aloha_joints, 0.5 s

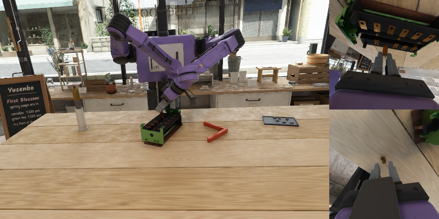R joints 122 2 60 129 87 58 -124, 246 15 55, 0 -1 -100, 68 -74 1, 26. L joints 103 13 63 80 -9 -69 -65, 454 -86 125, -38 -53 -76, 82 -57 -1, 14. Torso joints 680. Base. Camera 1412 -186 475, -93 12 -35, 14 99 -6
[1.804, 0.230, 1.104, 1.398, -0.161, -1.202, -1.141, 0.14, 2.134, 0.027, 1.045, 2.250, 1.512, 1.005, -2.172, 0.28, 0.680, 0.000, 0.000, 0.000]

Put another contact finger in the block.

[1.793, 0.226, 1.103, 1.393, -0.170, -1.187, -1.155, 0.11, 2.128, 0.023, 1.038, 2.250, 1.501, 0.995, -2.163, 0.28, 0.681, 0.000, 0.000, 0.000]
